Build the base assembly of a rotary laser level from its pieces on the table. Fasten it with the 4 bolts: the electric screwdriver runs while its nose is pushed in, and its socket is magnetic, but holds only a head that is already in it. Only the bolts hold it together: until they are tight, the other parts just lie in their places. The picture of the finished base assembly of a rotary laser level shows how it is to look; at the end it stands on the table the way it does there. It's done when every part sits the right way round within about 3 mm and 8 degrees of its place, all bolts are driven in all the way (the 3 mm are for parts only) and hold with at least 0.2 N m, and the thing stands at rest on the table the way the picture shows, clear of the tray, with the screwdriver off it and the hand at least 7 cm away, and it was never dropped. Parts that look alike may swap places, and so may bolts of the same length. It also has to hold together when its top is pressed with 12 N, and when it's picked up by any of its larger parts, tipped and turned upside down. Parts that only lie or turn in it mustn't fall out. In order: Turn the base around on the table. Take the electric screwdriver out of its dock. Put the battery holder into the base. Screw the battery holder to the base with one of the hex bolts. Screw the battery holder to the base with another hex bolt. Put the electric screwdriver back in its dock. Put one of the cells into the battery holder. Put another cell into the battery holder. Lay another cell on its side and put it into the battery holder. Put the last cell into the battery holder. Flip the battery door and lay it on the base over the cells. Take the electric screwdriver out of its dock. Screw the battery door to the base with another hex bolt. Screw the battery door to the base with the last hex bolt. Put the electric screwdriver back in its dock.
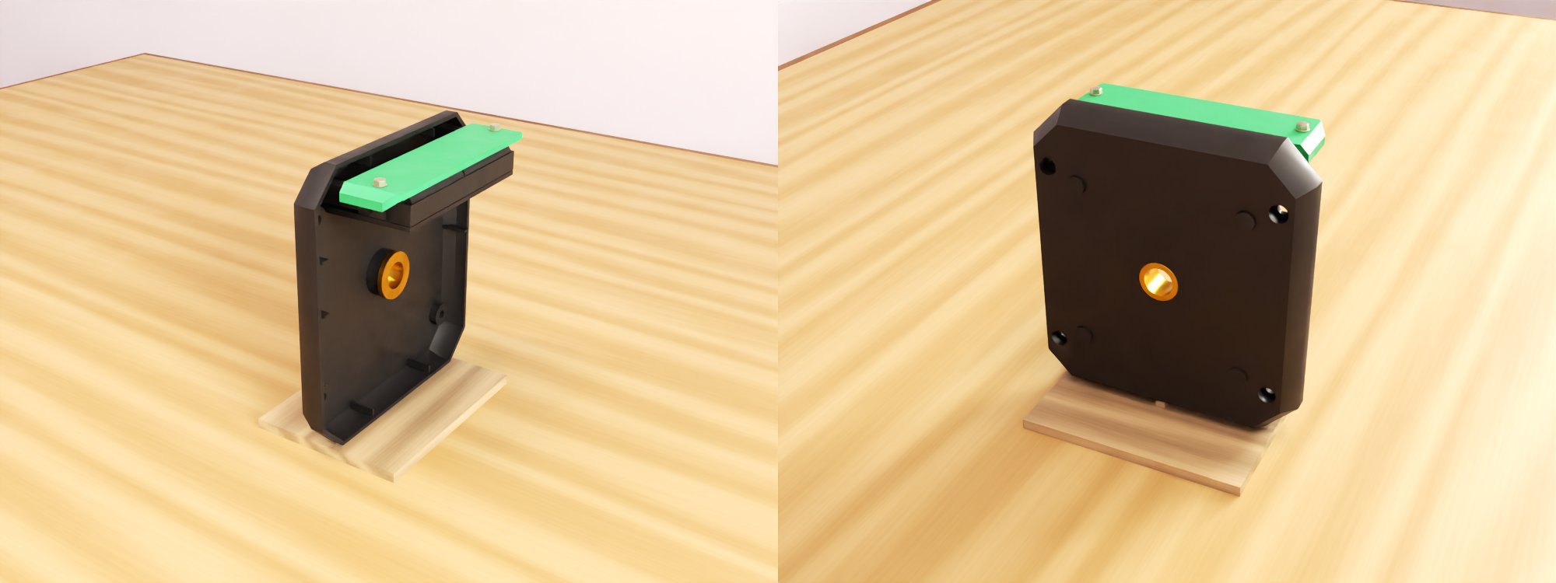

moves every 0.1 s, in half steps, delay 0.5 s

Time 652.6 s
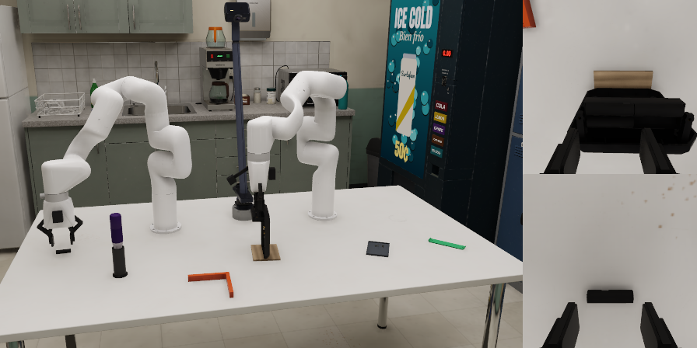C516 R327681666501600501595499530056e392553711 L503642664502600497486503599054e559551753

L604514513500460500500
L601520514502462500500
L601520516500460500500
L601520514500460500500
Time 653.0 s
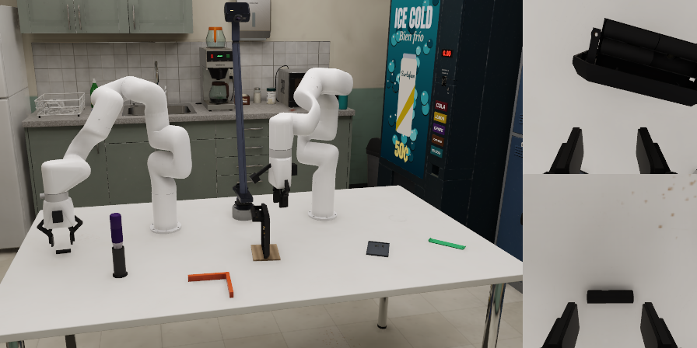C516 R326681666501600501595499530056e392553711 L522642666502600498462503593048e565550760

L600522512500462500500
L602522510500460500500
L598520510500462500500
L598522512500462500500
